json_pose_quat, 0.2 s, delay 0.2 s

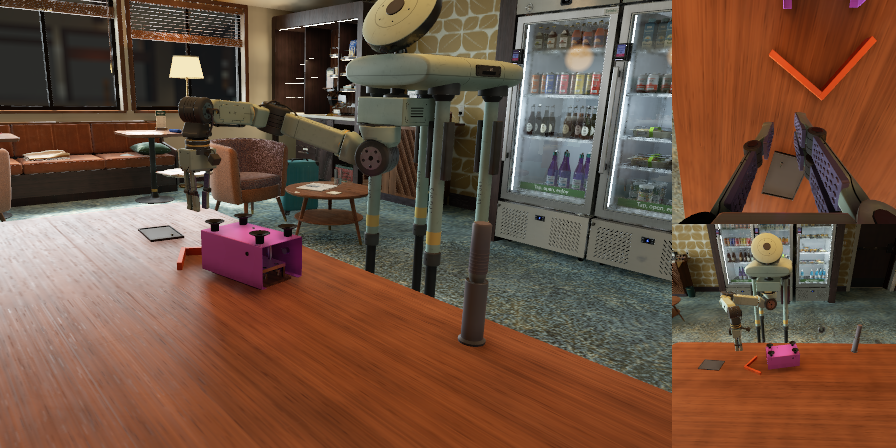R 739 -143 125, 0 -1 -100, 98 20 -1, 26. Base. Camera 1324 1181 419, -61 -76 -24, -78 62 2
{"arm": {"position": [0.739, -0.143, 0.125], "rotation": [0.004, 0.634, 0.773, -0.006], "gripper": 0.026}, "base": [0.000, 0.000, 0.000]}

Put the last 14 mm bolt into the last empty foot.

{"arm": {"position": [0.753, -0.233, 0.093], "rotation": [0.001, 0.703, 0.711, -0.006]}}
